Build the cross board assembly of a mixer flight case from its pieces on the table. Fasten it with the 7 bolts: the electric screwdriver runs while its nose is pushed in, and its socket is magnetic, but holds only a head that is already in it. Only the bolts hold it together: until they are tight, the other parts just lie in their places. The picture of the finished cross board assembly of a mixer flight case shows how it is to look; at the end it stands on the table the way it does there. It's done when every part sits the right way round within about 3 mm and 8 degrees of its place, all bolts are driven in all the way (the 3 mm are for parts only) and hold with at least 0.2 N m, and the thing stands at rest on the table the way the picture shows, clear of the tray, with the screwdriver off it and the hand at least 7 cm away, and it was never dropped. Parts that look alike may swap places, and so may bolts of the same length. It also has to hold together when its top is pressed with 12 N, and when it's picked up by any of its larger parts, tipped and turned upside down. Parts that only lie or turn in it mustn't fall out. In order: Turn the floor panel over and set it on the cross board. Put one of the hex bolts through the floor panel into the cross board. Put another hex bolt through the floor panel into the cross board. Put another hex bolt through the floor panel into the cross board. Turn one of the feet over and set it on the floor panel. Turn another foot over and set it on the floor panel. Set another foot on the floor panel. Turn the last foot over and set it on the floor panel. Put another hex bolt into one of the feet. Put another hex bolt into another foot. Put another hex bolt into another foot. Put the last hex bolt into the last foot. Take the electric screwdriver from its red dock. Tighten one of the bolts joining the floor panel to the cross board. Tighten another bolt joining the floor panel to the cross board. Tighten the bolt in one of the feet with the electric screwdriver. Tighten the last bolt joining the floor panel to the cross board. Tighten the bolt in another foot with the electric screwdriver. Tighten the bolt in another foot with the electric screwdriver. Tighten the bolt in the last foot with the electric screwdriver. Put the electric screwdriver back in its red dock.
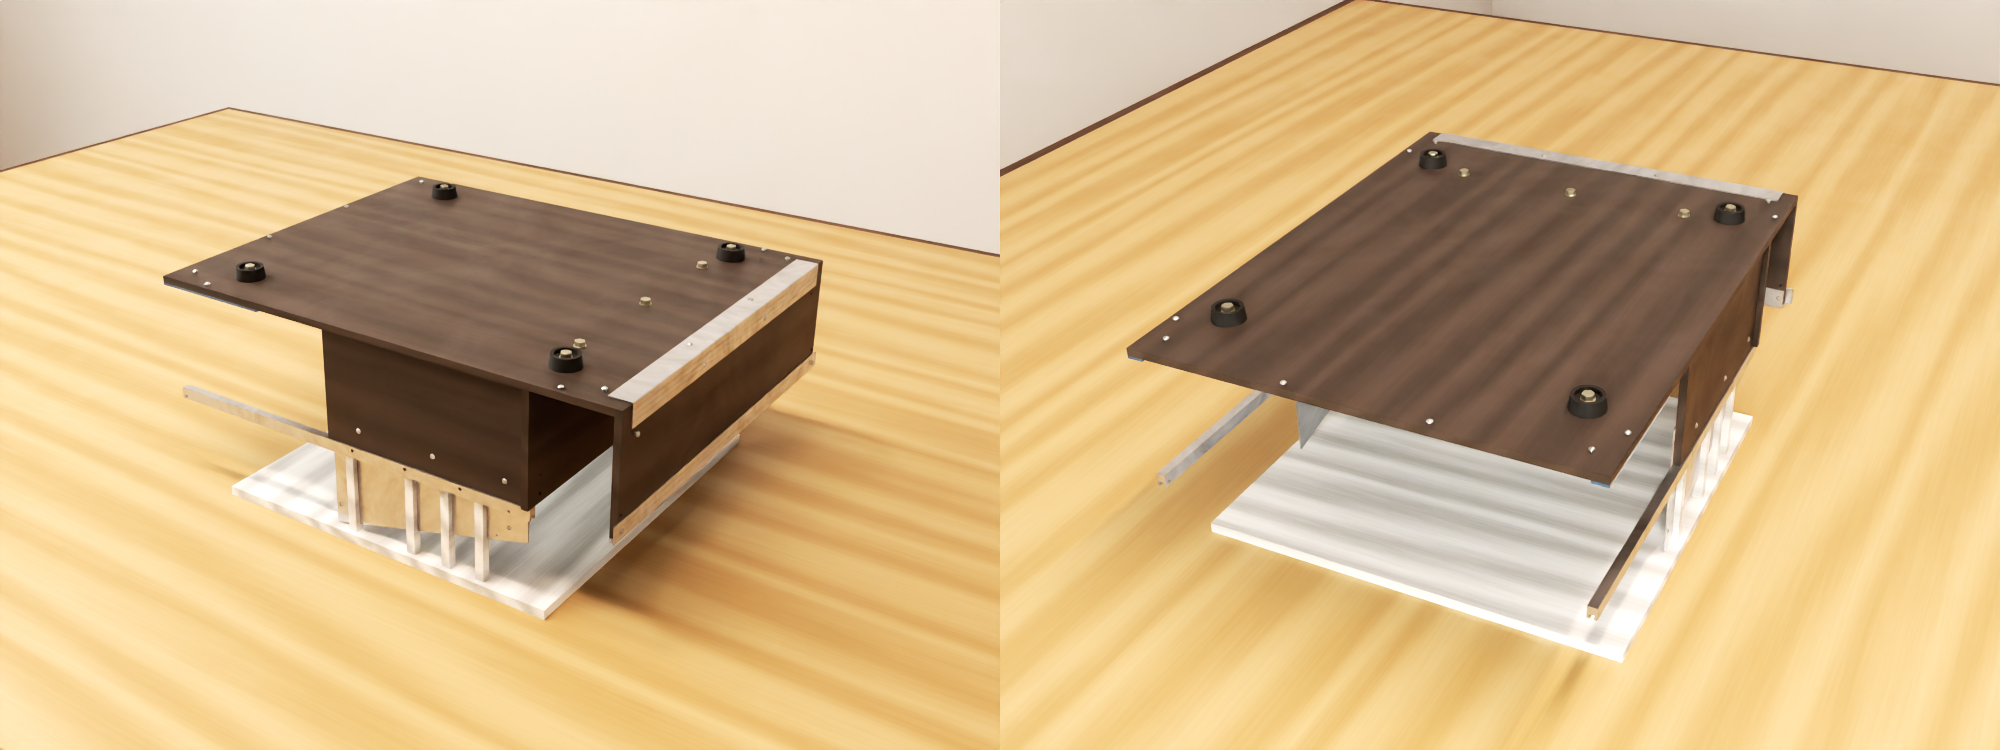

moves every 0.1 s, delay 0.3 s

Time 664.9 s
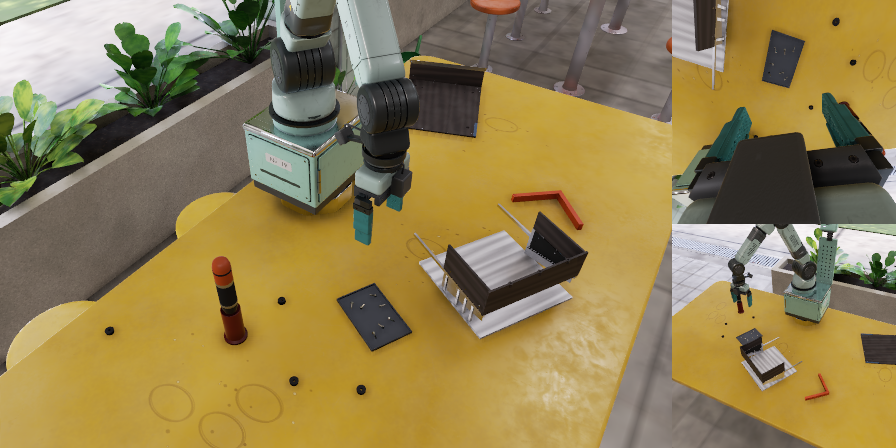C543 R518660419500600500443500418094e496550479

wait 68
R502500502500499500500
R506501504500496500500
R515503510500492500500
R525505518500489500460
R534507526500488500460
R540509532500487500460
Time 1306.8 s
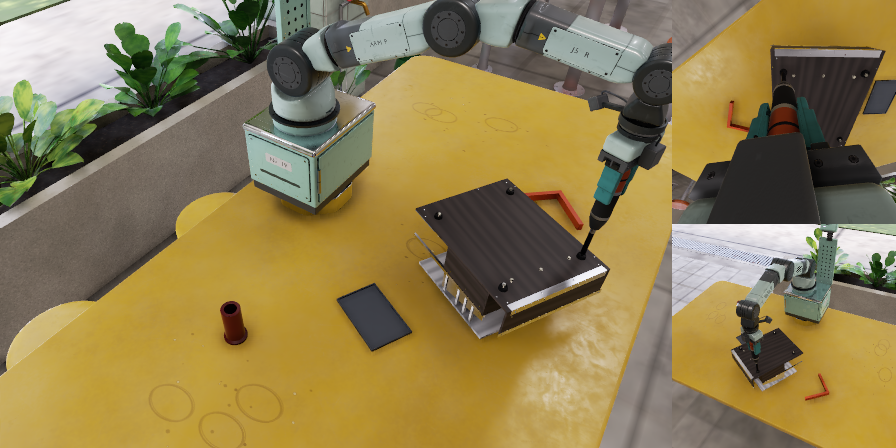C543 R621654430500600500420500440034e552593474

R500500501
hold
R499500501
hold
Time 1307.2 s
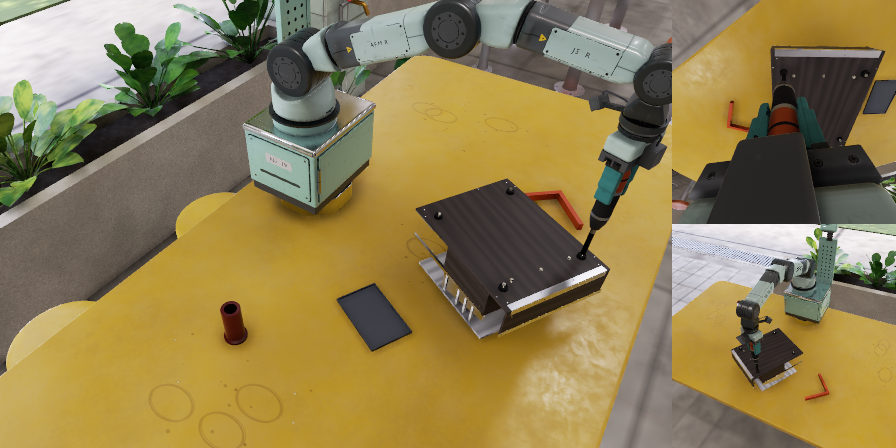C543 R621654430500600500420500440034e553593474

hold
R499499500
hold
R499499499
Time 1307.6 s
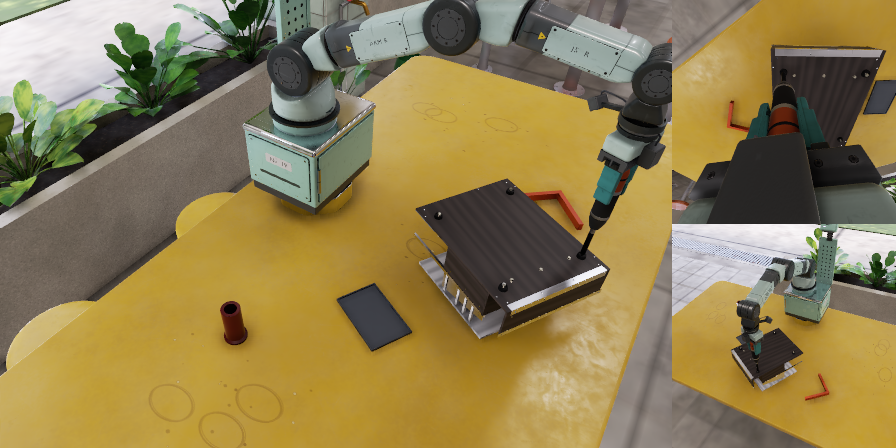C543 R621654431500600500420500440034e552592474

hold
hold
R500499499
hold
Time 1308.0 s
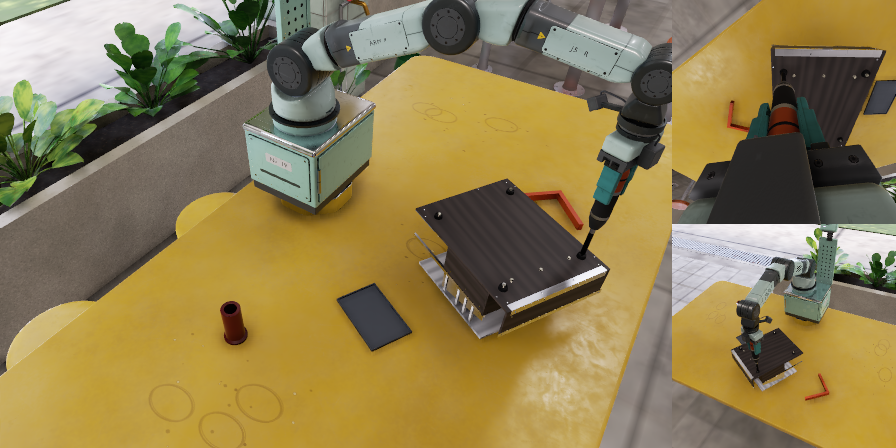C543 R621654430500600500420500440034e552592474

R500499500
hold
R500500501
hold
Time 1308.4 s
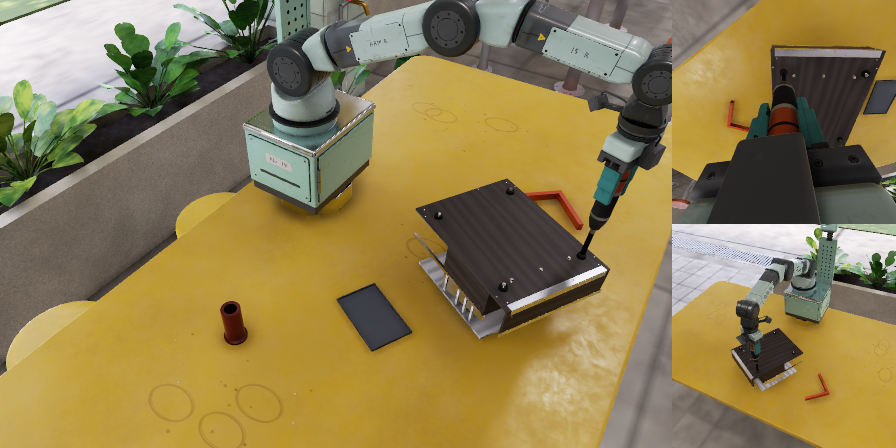C543 R621654430500600500420500440034e552593474

hold
hold
hold
hold
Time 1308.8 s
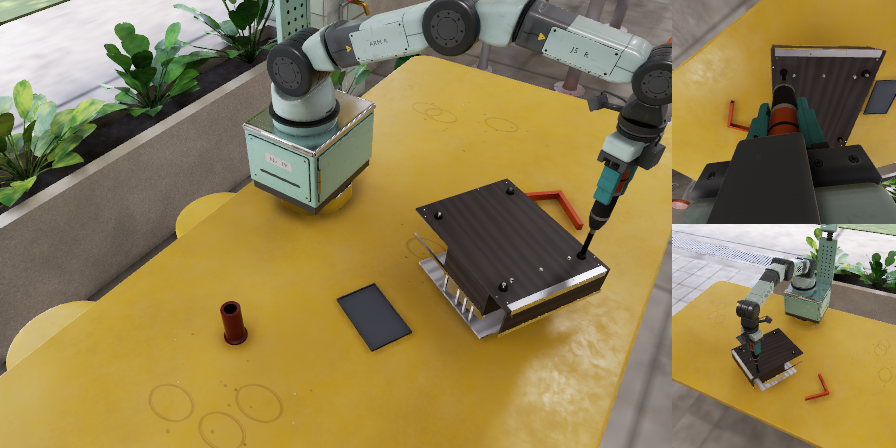C543 R621654430500600500420500440034e552592474

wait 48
R500500500
R500502500
R500503500
R500504500
R500504500
R500504500
hold
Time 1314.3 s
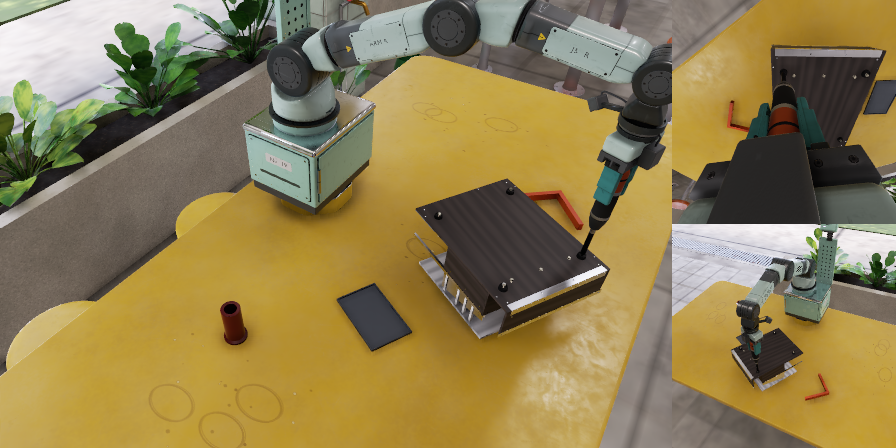C543 R621654430500600500420500440034e552592474

R500504500
hold
hold
hold
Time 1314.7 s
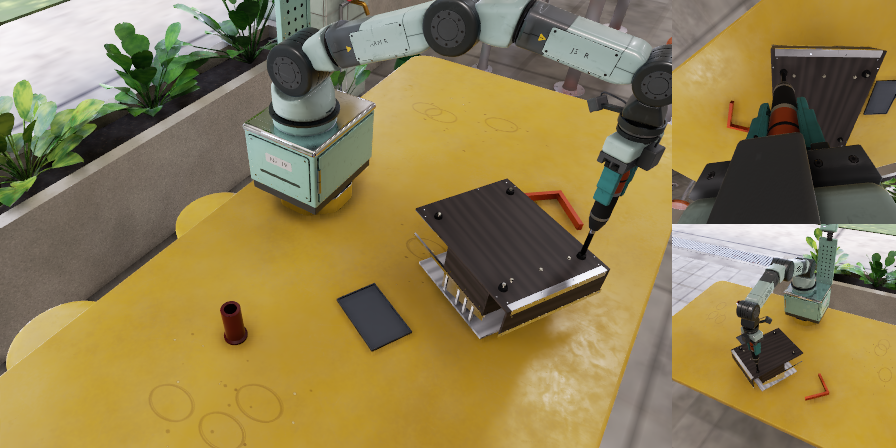C543 R621654430500600500420500440034e552593474

hold
R500504500
hold
hold
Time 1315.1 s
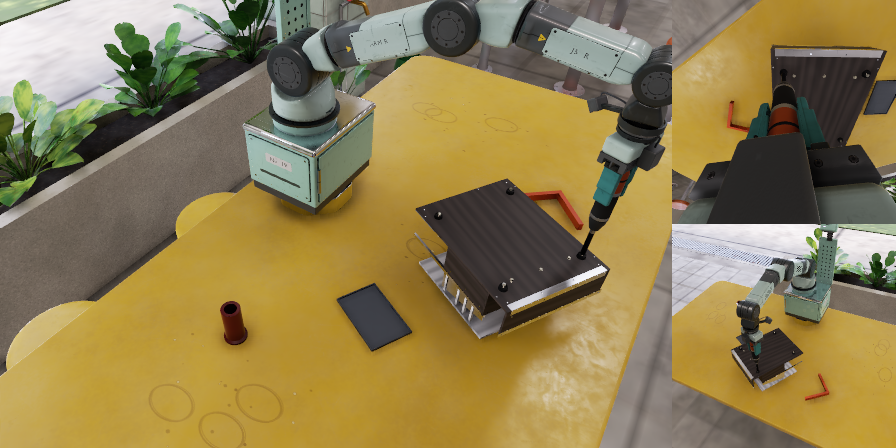C543 R621654430500600500420500440034e552593474

hold
R499504500
hold
hold
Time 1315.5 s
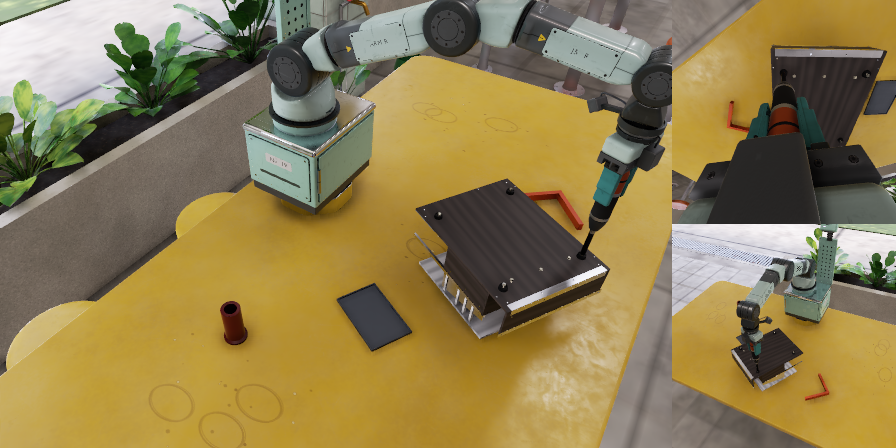C543 R621654430500600500420500440034e552593474

hold
R500504500
hold
hold
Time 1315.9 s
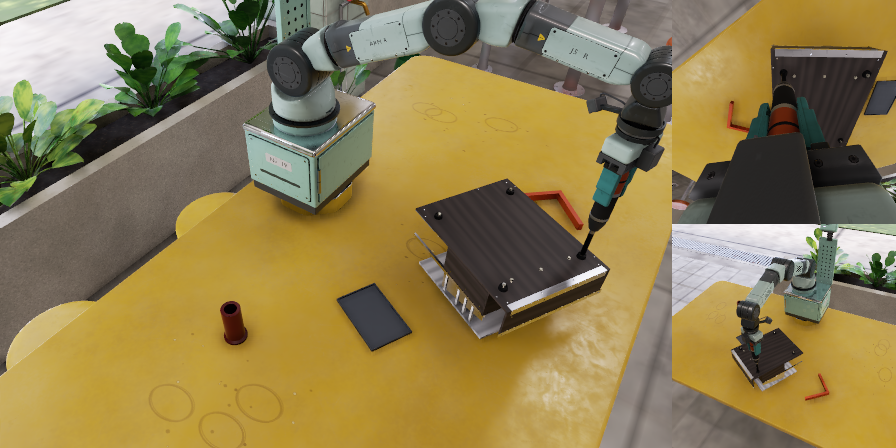C543 R621655430500600500420500440034e552592474

hold
hold
hold
R500504500
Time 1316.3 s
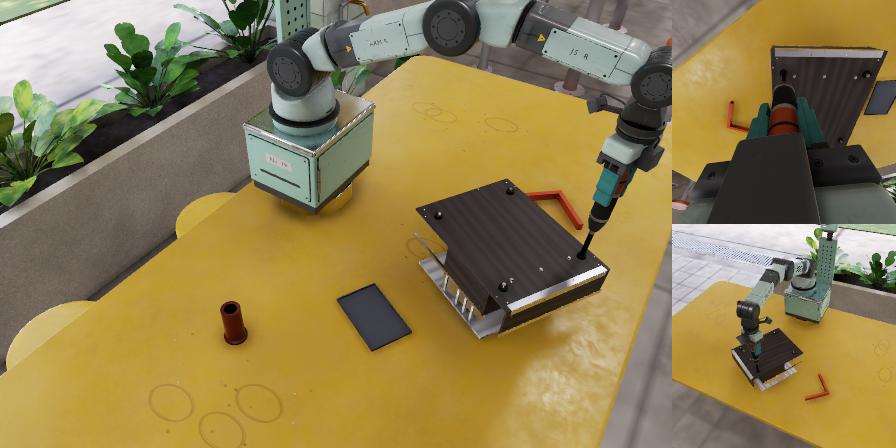C543 R621655430500600500420500440034e552592474

hold
hold
hold
hold
